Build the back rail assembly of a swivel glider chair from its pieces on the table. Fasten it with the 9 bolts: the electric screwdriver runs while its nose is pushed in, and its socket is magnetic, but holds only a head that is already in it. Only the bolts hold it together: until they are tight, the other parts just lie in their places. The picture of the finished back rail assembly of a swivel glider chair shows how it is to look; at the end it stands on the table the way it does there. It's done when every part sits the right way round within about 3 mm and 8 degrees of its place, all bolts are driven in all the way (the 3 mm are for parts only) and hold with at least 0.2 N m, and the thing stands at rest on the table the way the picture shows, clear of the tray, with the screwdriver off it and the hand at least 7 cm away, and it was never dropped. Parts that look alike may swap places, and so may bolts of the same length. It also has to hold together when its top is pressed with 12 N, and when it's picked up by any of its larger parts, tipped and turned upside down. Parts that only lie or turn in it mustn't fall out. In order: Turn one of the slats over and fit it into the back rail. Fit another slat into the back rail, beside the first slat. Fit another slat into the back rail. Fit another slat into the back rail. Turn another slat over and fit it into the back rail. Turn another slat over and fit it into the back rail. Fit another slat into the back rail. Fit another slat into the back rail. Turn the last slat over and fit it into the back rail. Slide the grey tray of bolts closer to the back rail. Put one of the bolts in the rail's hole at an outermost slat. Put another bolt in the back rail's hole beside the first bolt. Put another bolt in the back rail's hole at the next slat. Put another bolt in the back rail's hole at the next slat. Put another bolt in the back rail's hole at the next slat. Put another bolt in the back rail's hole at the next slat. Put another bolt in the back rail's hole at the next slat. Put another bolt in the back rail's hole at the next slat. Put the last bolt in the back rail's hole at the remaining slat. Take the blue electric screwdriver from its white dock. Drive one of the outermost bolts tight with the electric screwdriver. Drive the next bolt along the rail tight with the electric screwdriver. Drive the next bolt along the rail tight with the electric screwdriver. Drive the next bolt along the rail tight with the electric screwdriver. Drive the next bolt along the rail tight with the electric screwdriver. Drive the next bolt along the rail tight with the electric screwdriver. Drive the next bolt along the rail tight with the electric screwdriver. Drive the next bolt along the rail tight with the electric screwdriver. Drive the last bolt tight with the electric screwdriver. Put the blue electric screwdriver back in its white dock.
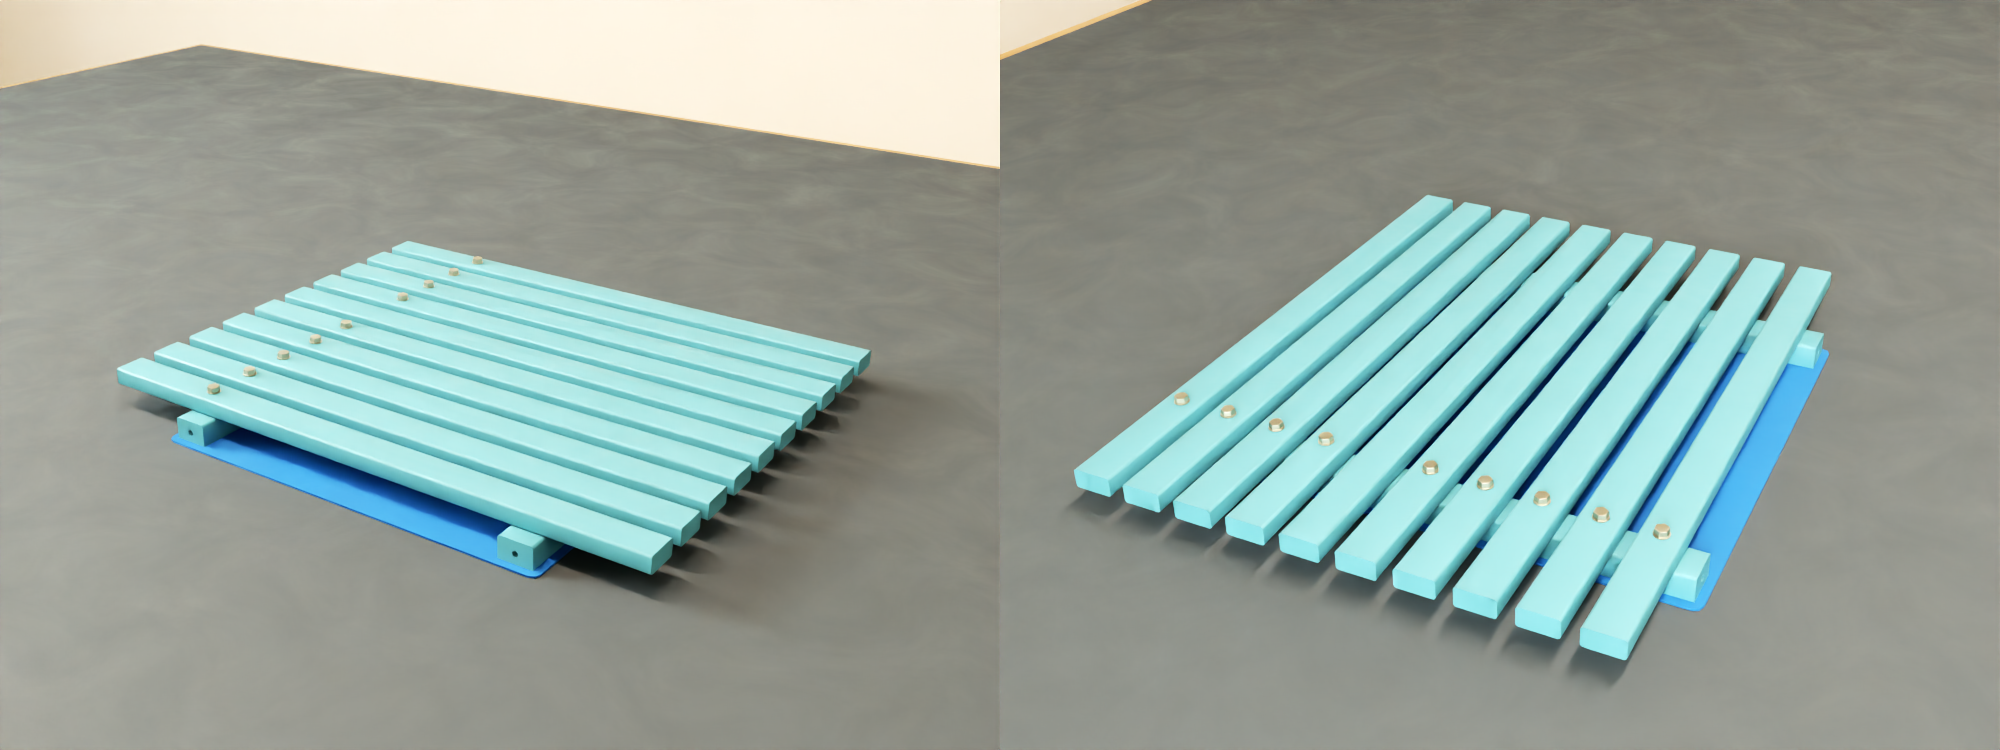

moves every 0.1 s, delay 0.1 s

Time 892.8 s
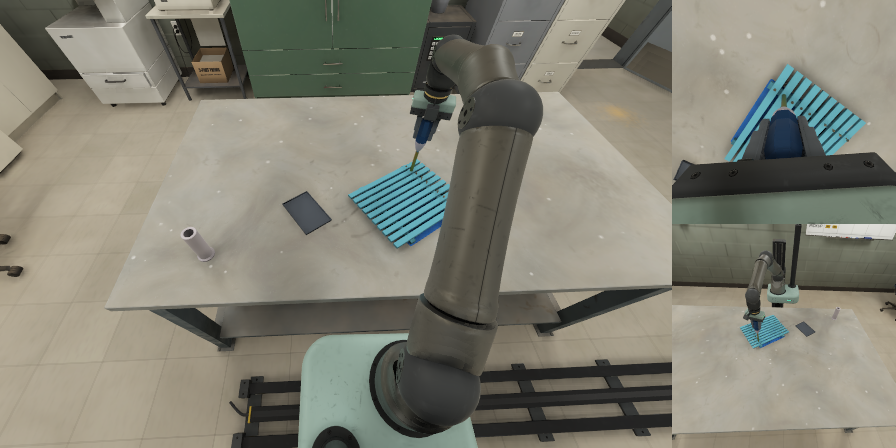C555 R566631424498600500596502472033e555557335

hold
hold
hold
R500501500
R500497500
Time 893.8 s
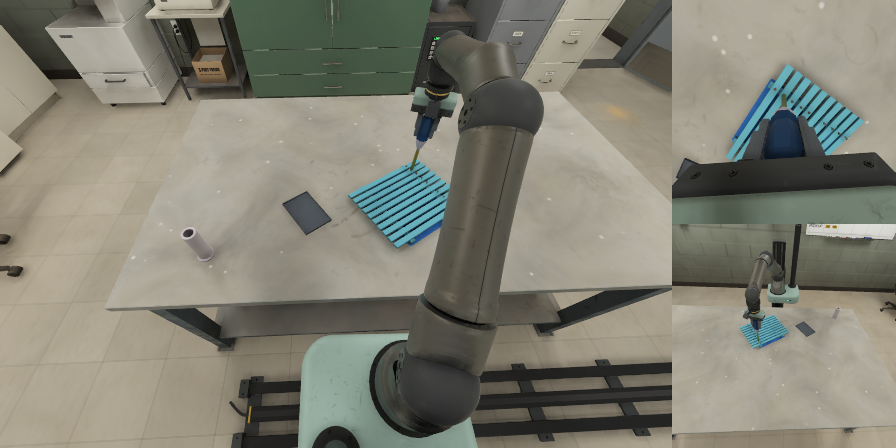C555 R566629424498600500596502472033e555557334

hold
hold
hold
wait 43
R501496498
R504492493
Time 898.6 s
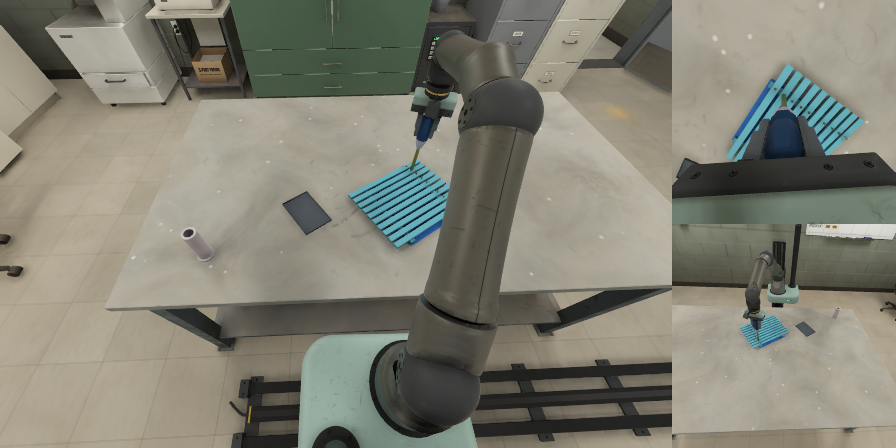C555 R566629424498600500596502472033e555557334

R507492489
R507497488
R505501491
hold
hold
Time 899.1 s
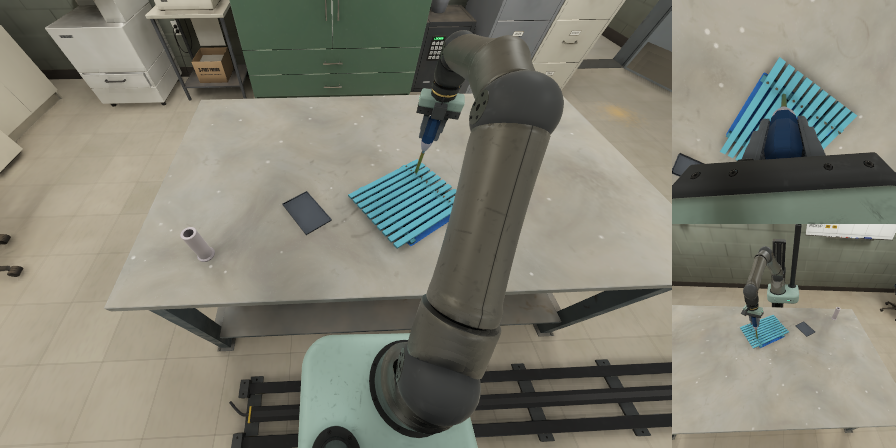C555 R569627419498600500596502472033e556553330

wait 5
R500500500
R500502500
R501503500
R501502500
R501503500
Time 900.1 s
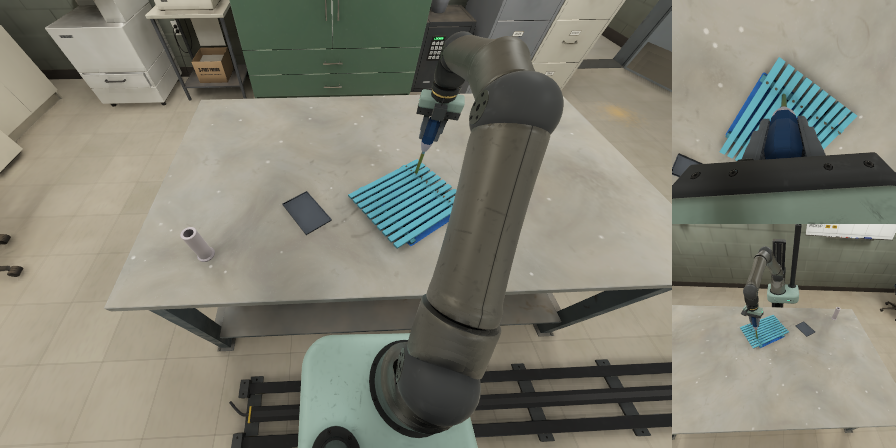C555 R569628419498600500596502472033e556553330

R502503499
hold
hold
R500503500
hold
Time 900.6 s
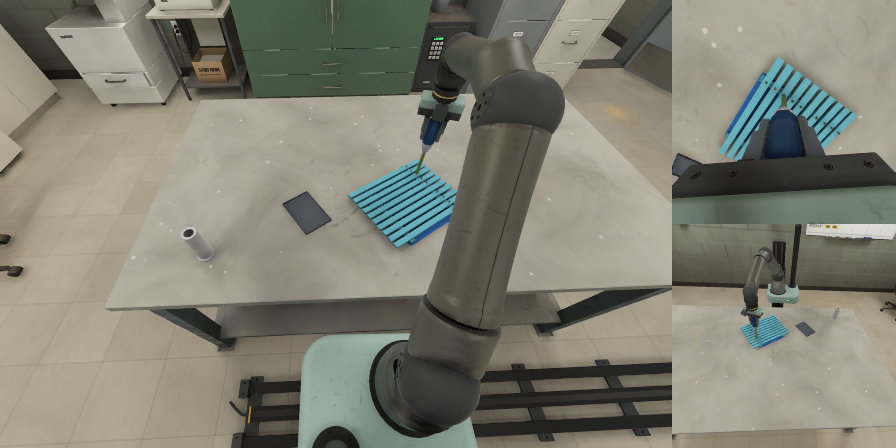C555 R569628419498600500596502472033e557553330

R500503500
hold
hold
hold
hold
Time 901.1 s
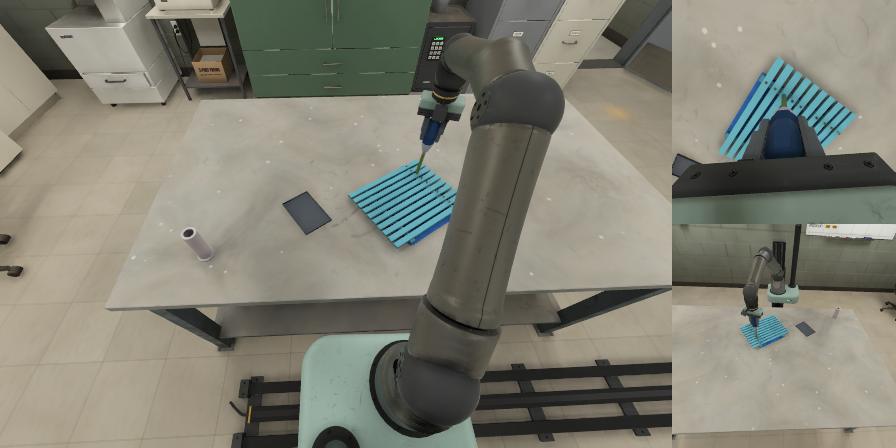C555 R569628419498600500596502472033e557553330

hold
hold
R500504500
hold
hold
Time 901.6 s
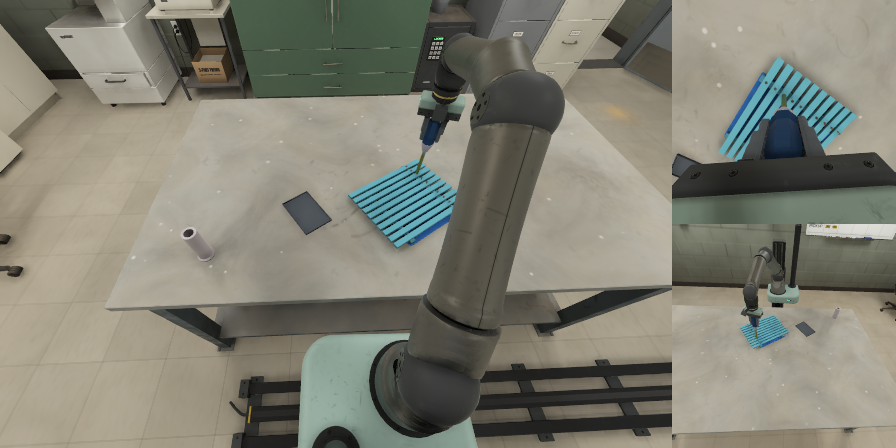C555 R569629419498600500596502472033e557553330

hold
hold
hold
hold
hold
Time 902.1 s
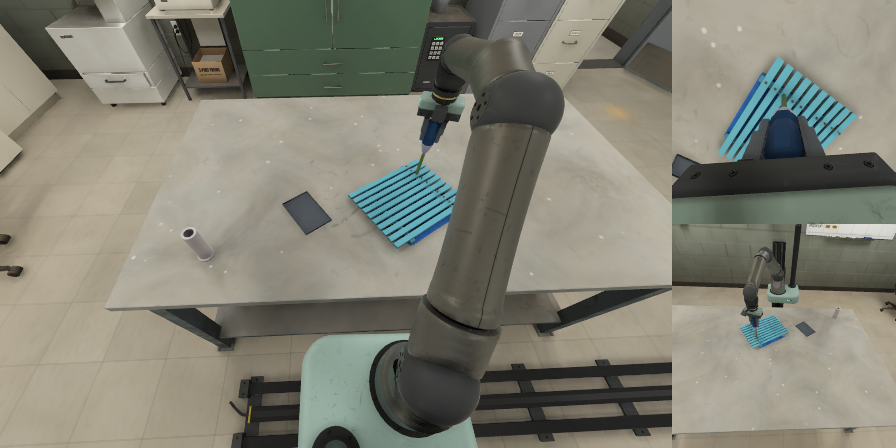C555 R569629419498600500596502472033e557553330

hold
hold
hold
hold
hold
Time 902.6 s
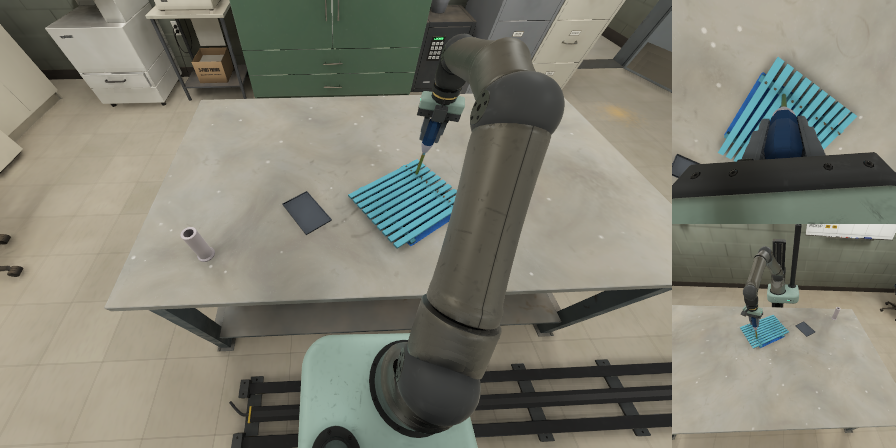C555 R569629419498600500596502472033e557553330

hold
hold
hold
hold
hold
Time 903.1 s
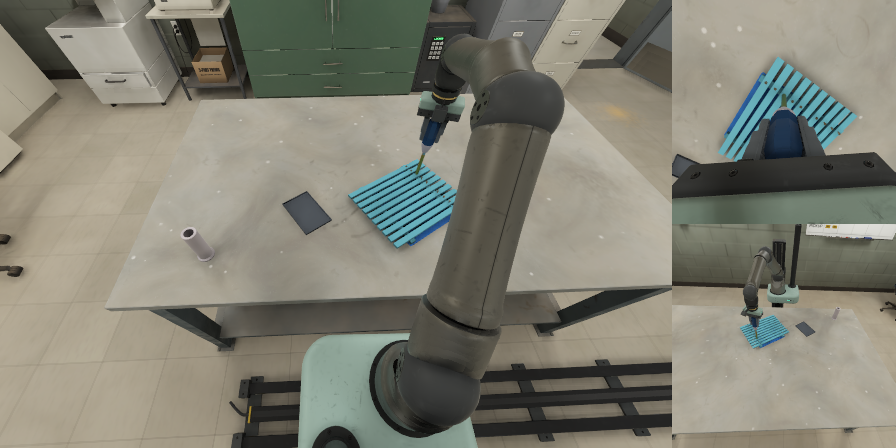C555 R569629419498600500596502472033e557553330

hold
hold
hold
hold
hold
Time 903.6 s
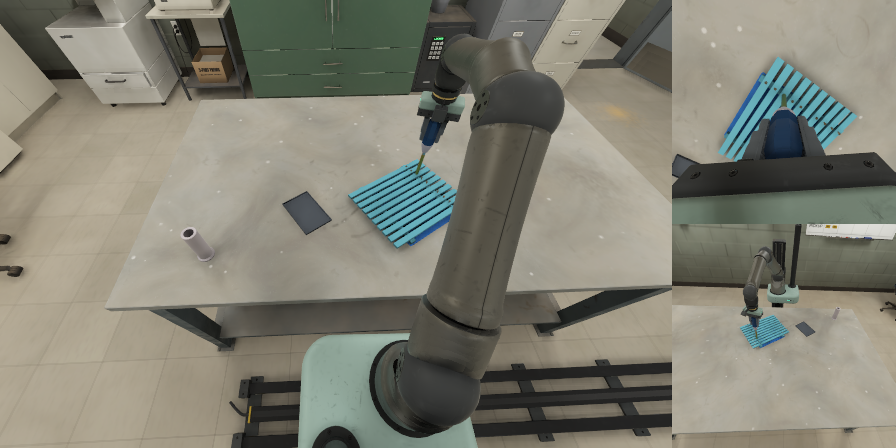C555 R569629419498600500596502472033e557553330

hold
hold
hold
hold
hold
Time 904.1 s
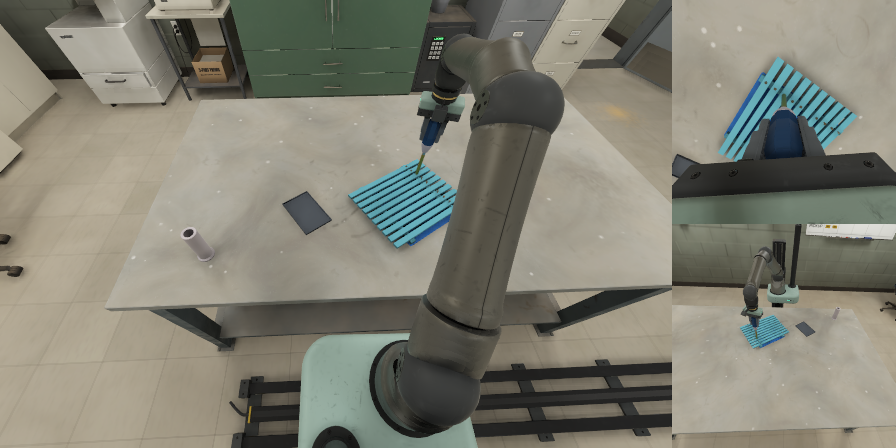C555 R569629419498600500596502472033e557553330

hold
hold
hold
hold
hold
hold
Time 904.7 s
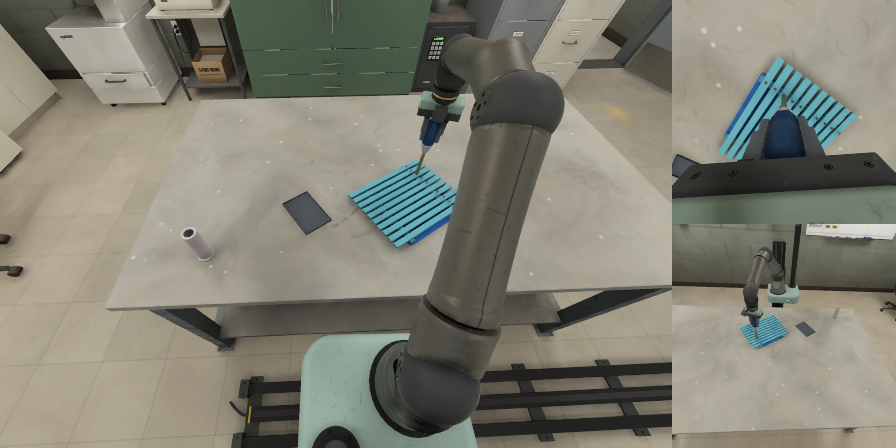C555 R569629419498600500596502472033e557553330

hold
R500503500
R500504500
R500505500
R500505501
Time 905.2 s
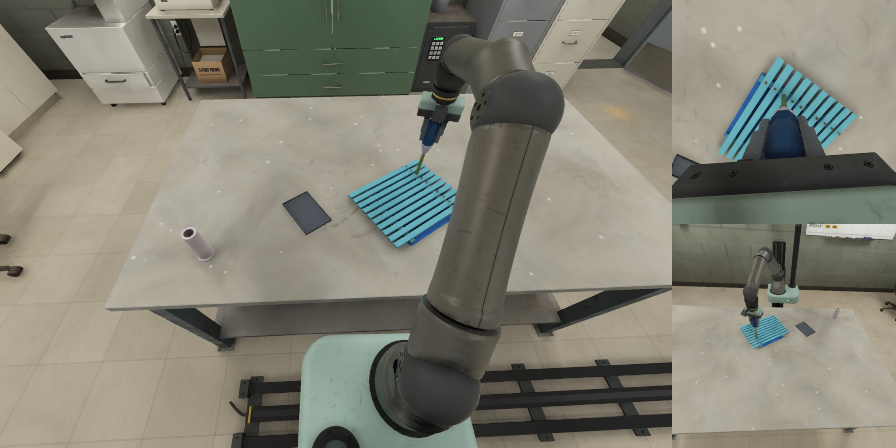C555 R569629419498600500596502472033e557553330

R500505500
R500505500
hold
hold
hold
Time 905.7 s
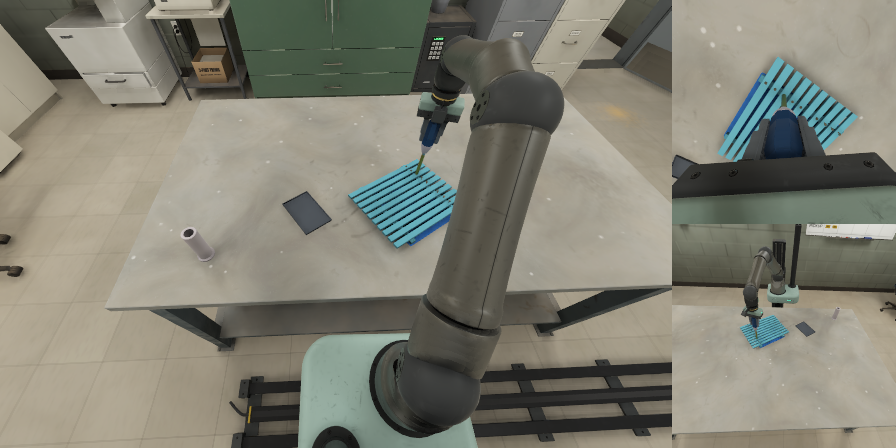C555 R569630419498600500596502472033e557553330

hold
R500505500
hold
hold
hold
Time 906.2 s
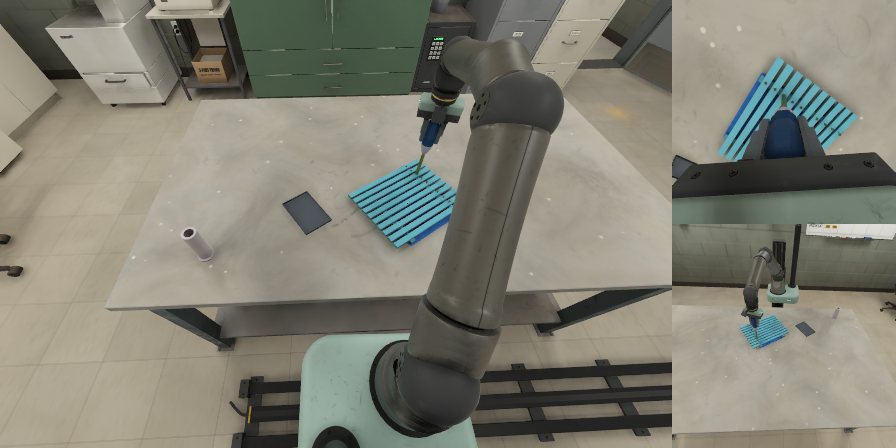C555 R569630419498600500596502472033e557553330

hold
hold
R500505500
hold
hold
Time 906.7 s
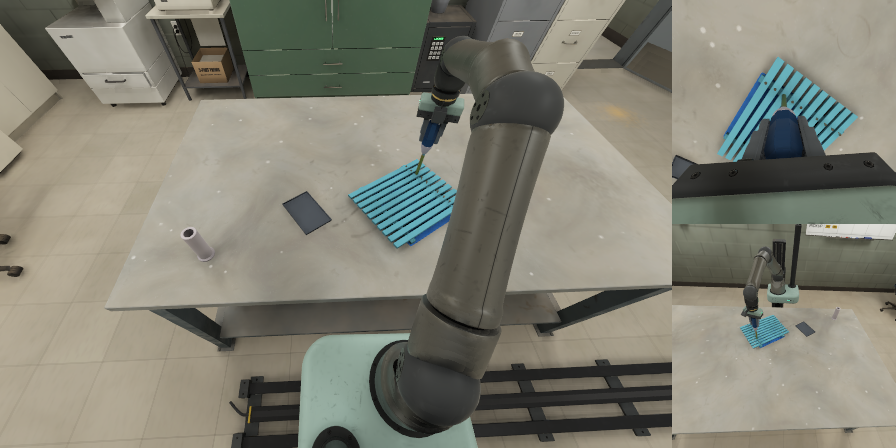C555 R569630419498600500596502472033e557553330

hold
hold
hold
R501505500
hold
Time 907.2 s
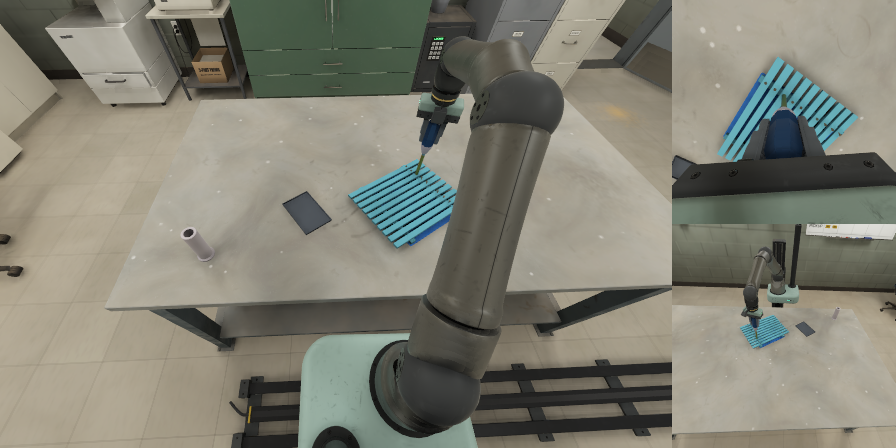C555 R569630419498600500596502472033e557553330

hold
hold
hold
R500505500
hold
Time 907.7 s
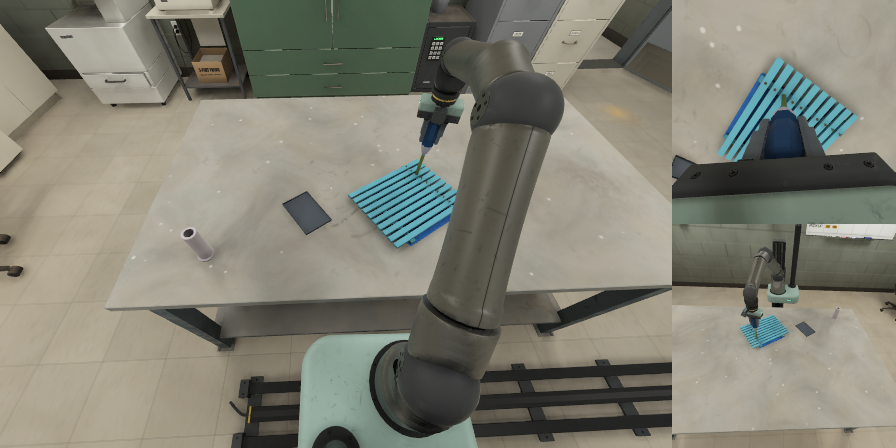C555 R569630419498600500596502472033e557553330

hold
hold
R500505500
hold
hold
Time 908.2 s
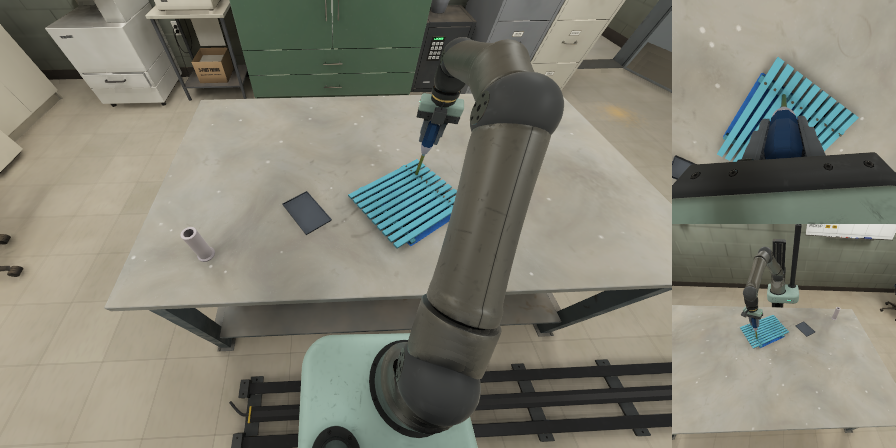C555 R569631419498600500596502472033e557553331

hold
hold
R500505500
hold
hold
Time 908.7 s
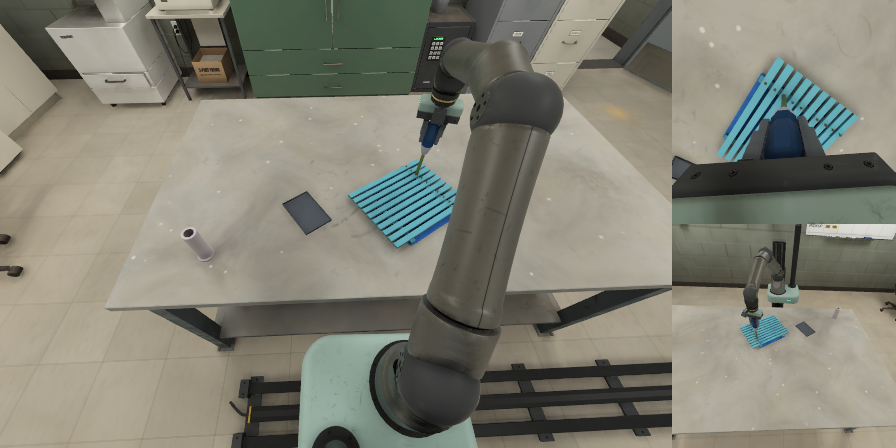C555 R569631419498600500596502472033e557553331

hold
hold
hold
hold
R500505500
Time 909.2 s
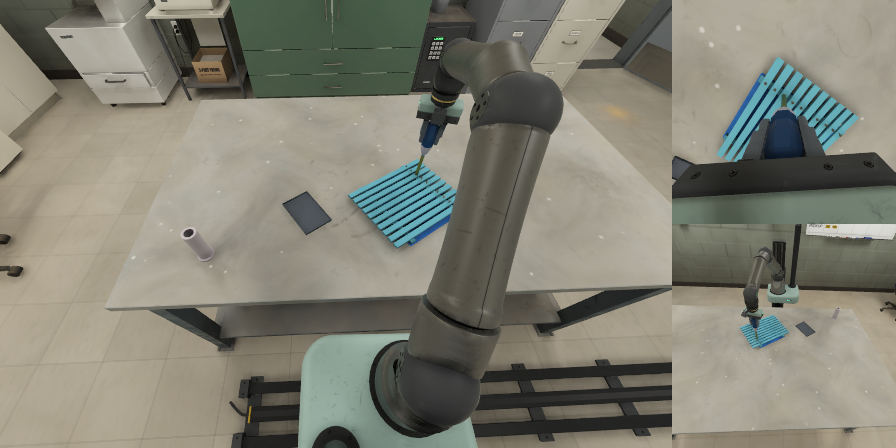C555 R569631419498600500596502472033e557553331

hold
hold
hold
hold
hold
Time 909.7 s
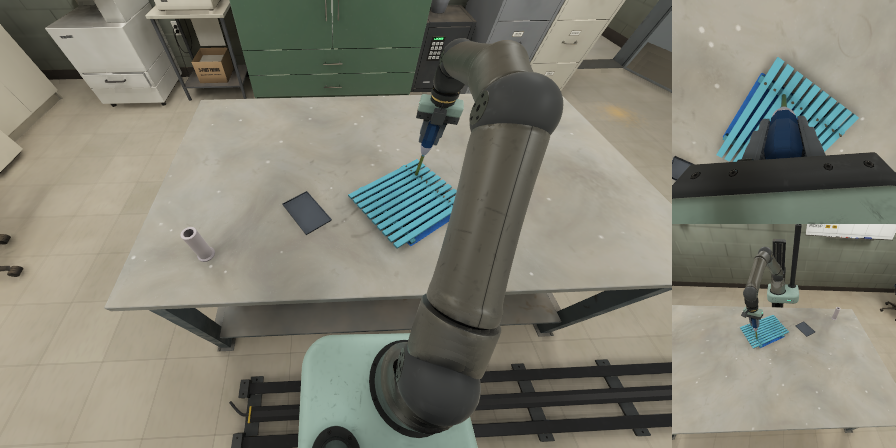C555 R569631419498600500596502472033e557553331

hold
hold
hold
hold
hold
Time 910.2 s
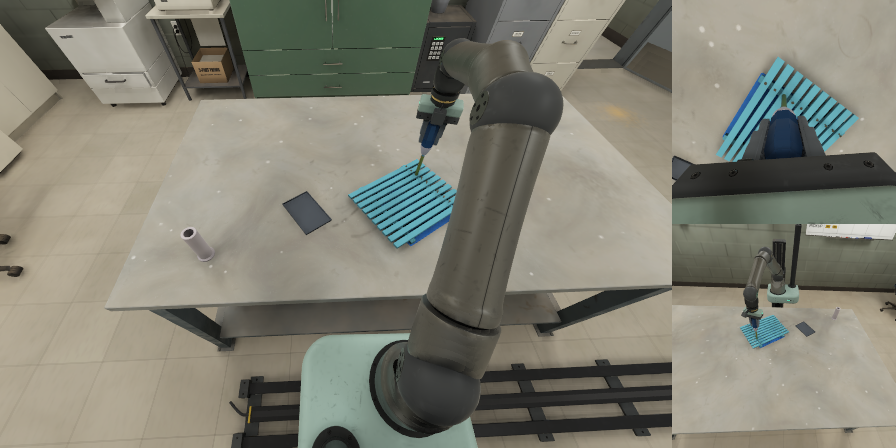C555 R569631419498600500596502472033e557553331

hold
hold
hold
hold
R500503500
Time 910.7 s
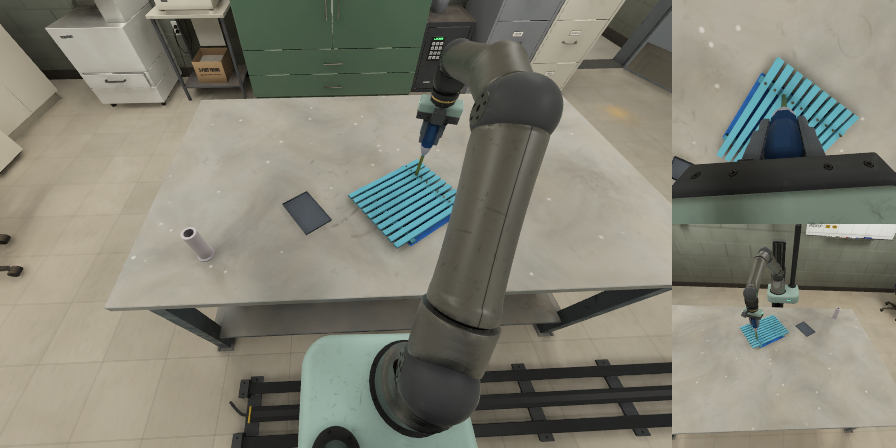C555 R569631419498600500596502472033e557553331

R500499500
R500496499
R500495499
R500493499
R500493500
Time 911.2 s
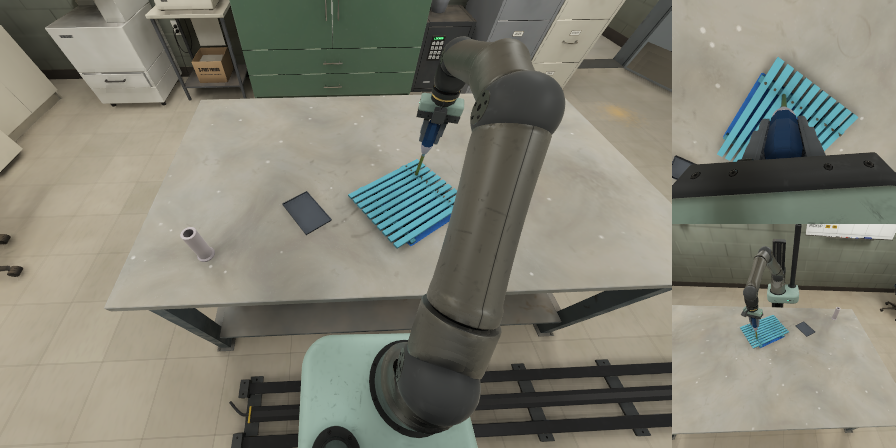C555 R569630418498600501596502472033e557552330

hold
hold
hold
hold
hold
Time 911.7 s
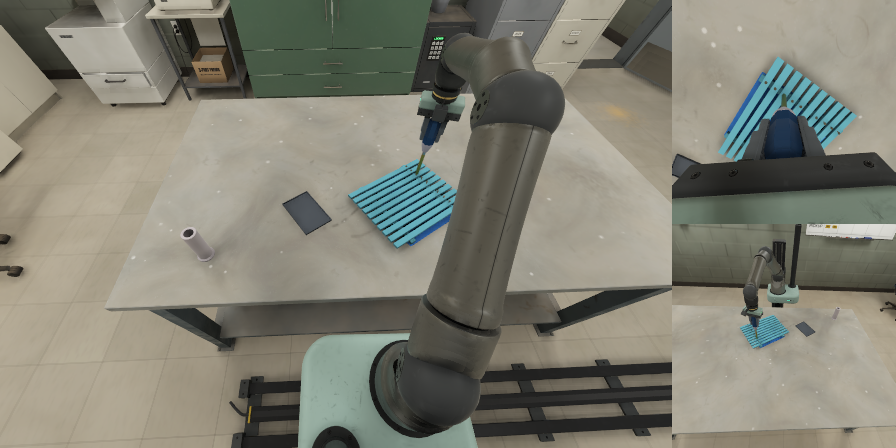C555 R569629419498600500596502472033e557552330

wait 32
R501497498
R504493494
R506492490
R508496489
R507501490
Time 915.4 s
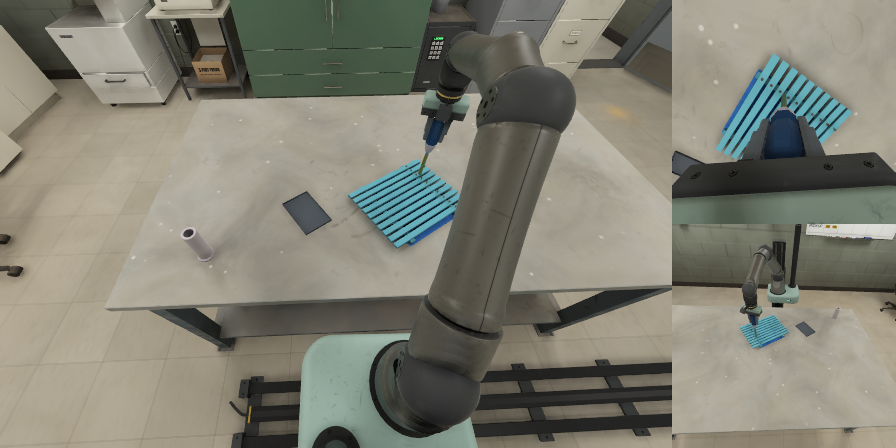C555 R571627416498600500596502472033e557550328

R504501494
hold
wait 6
R500499500
R500500501
hold
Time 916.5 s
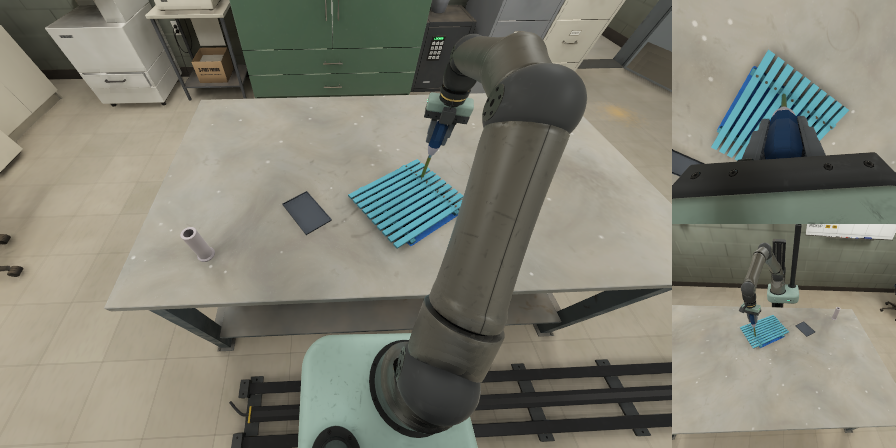C555 R572627414498600500596502472033e558549326

R500499500
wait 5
R500500500
R500501500
R500502500
R500502499
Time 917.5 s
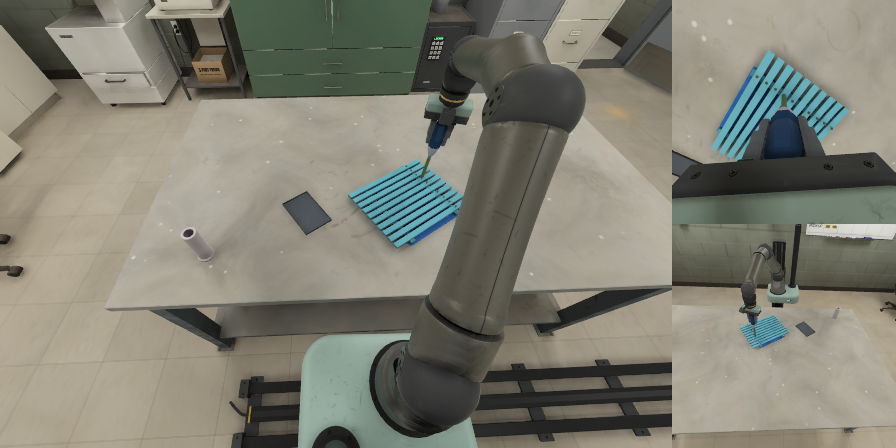C555 R572628414498600500596502472033e558549326

hold
R500500499
hold
R500500500
R500501500
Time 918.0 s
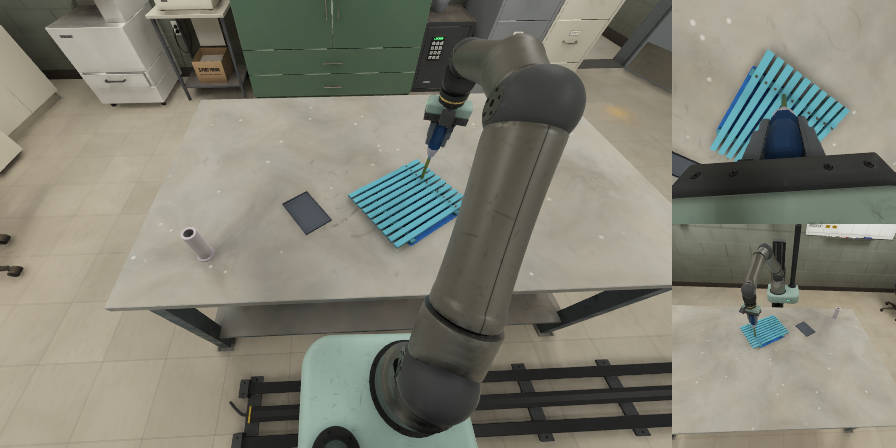C555 R572629413498600500596502472033e558549326

hold
R499502500
hold
hold
hold
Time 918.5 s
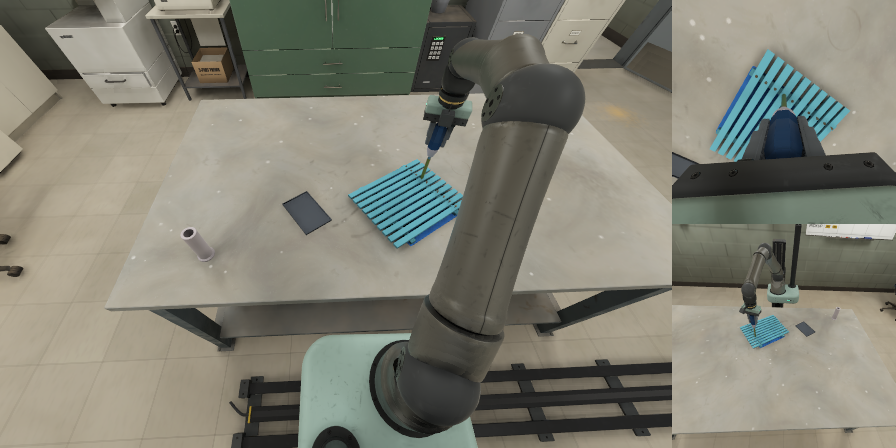C555 R572629414498600500596502472033e558549326

hold
hold
R499503500
hold
hold
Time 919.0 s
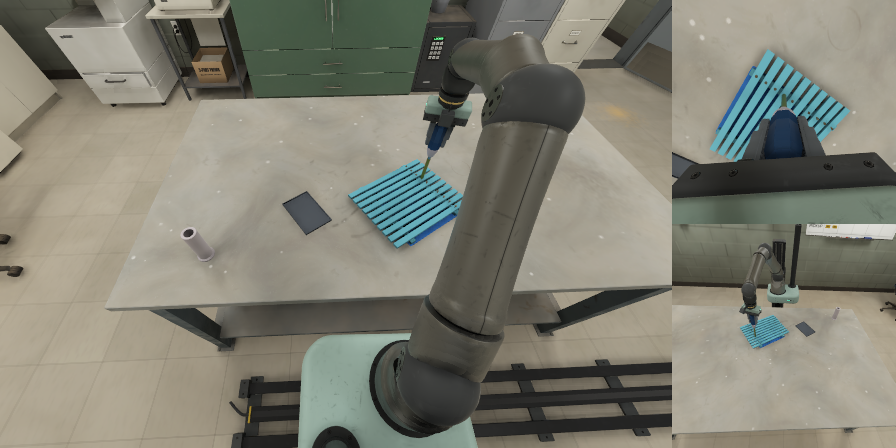C555 R572629414499600500596501472033e558549326

hold
hold
hold
hold
hold
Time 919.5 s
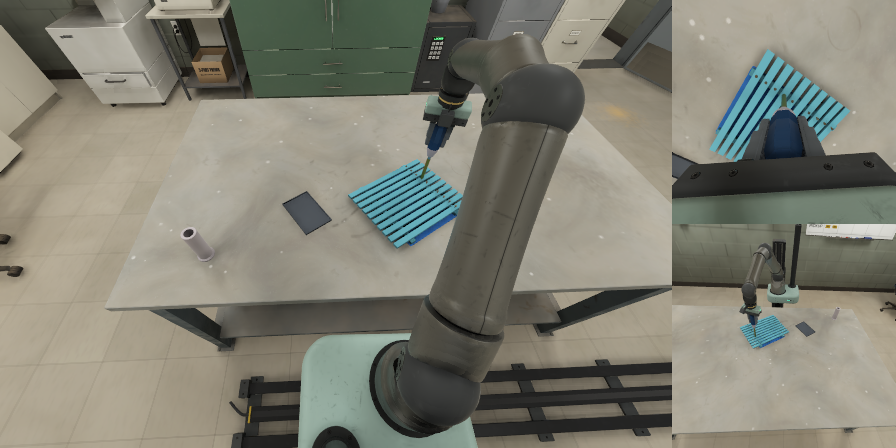C555 R572629414499600500596501472033e558549326

hold
hold
hold
hold
hold
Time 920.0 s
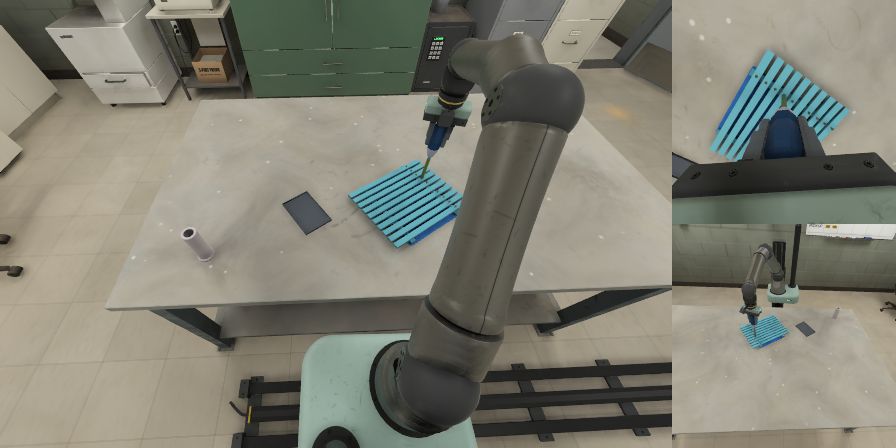C555 R572629414499600500596501472033e557549326

hold
hold
hold
hold
hold
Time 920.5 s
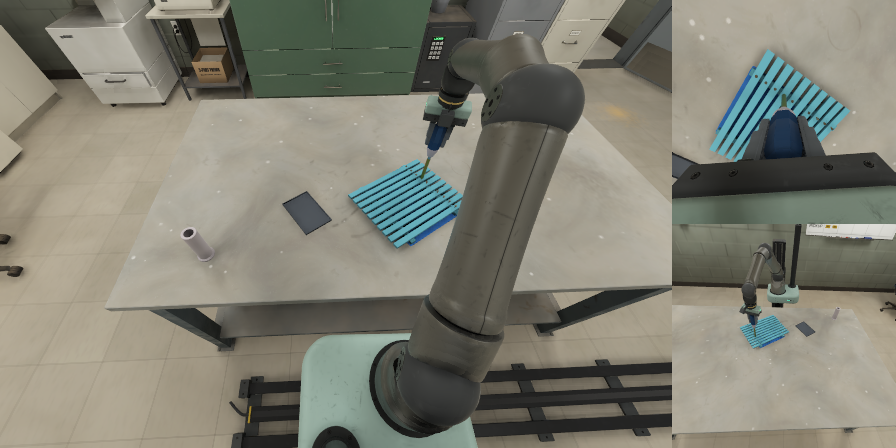C555 R572629414499600500596501472033e557549326

hold
hold
hold
hold
hold
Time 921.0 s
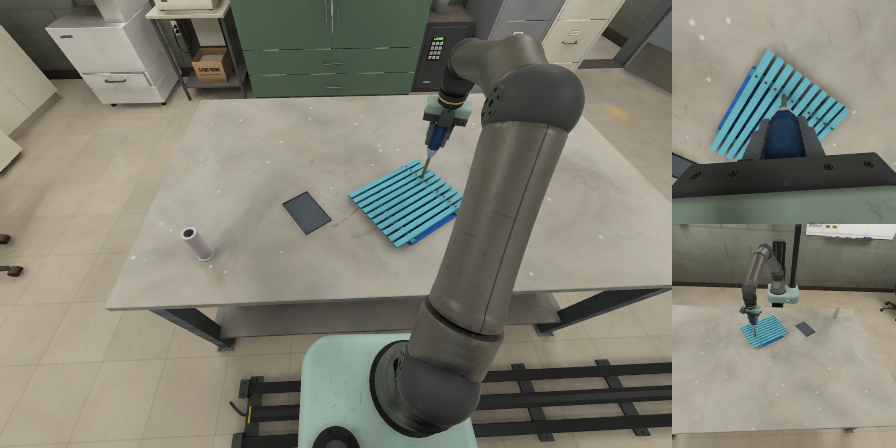C555 R572629414499600500596501472033e557549326

hold
hold
hold
hold
hold
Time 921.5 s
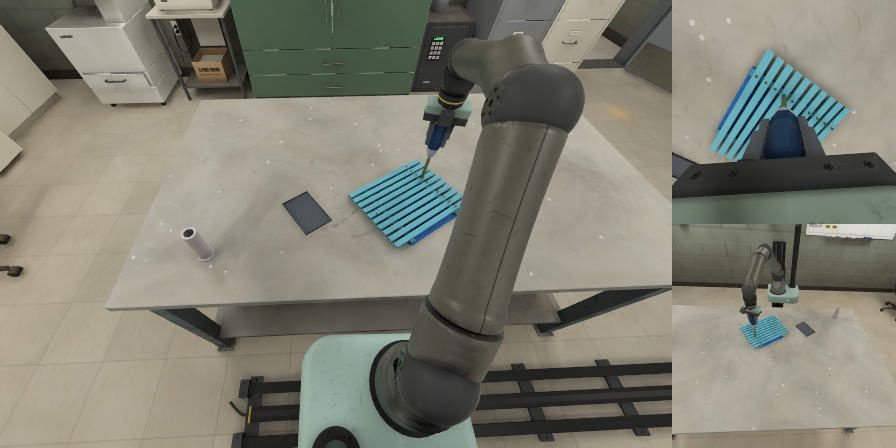C555 R572629414499600500596501472033e557549326

hold
hold
hold
hold
hold
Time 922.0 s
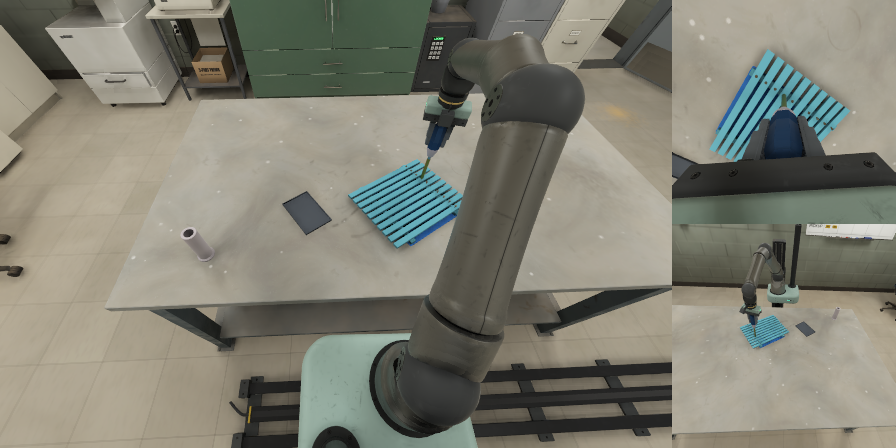C555 R572629414499600500596501472033e557549326

hold
hold
hold
hold
hold
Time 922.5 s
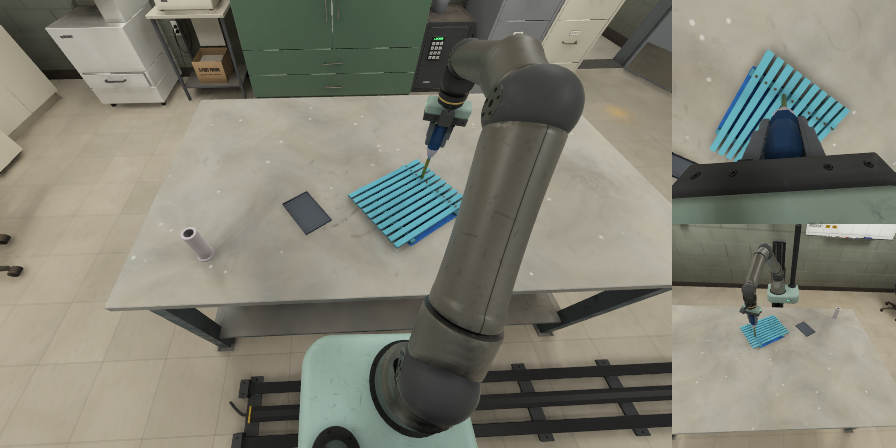C555 R572629414499600500596501472033e557549326

hold
R500504500
R500505500
R499505500
R499505500
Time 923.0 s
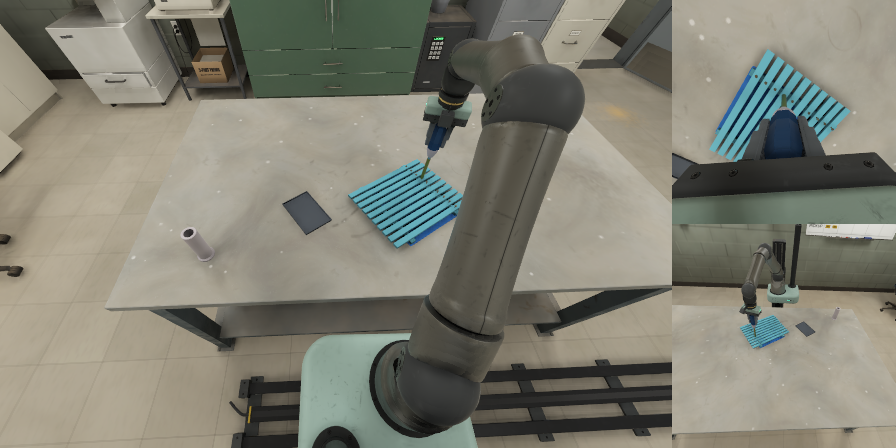C555 R572629414498600500596502472033e558549326

hold
hold
hold
hold
hold
